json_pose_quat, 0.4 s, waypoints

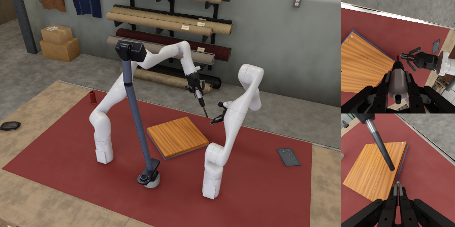R 510 -214 877, 0 70 -71, 86 -37 -36, 2. L 552 -86 1036, -17 -47 -86, 9 -88 46, 29. Camera -997 -499 2074, 74 29 -60, 37 -93 1
{"right": {"position": [0.510, -0.214, 0.877], "rotation": [0.329, -0.805, -0.456, -0.189], "gripper": 0.002}, "left": {"position": [0.552, -0.086, 1.036], "rotation": [0.243, 0.965, 0.024, -0.093], "gripper": 0.029}}

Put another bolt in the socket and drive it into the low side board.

{"right": {"position": [0.512, -0.194, 0.883], "rotation": [0.342, -0.802, -0.448, -0.198], "gripper": 0.000}, "left": {"position": [0.553, -0.086, 1.037], "rotation": [0.238, 0.967, 0.024, -0.092], "gripper": 0.015}}
